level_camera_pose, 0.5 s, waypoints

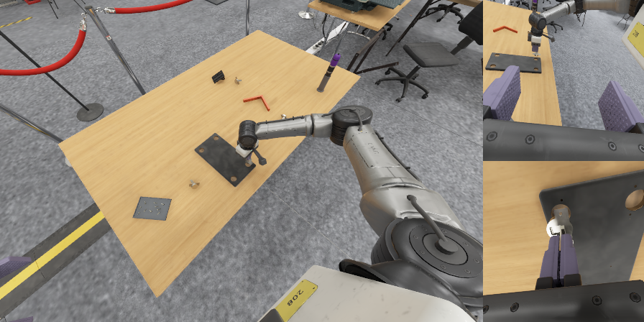R 25 664 374, 0 100 0, -68 0 -74, 0. L -387 343 -72, 81 9 58, 59 -7 -81, 94. Base. Head -36 62. Camera 1512, 0 89 46, 100 0 0
R506666344500600500432500426000 L403586232581509558559493419094 B500500500 E500500

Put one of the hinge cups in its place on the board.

R506671343500600500432500427000
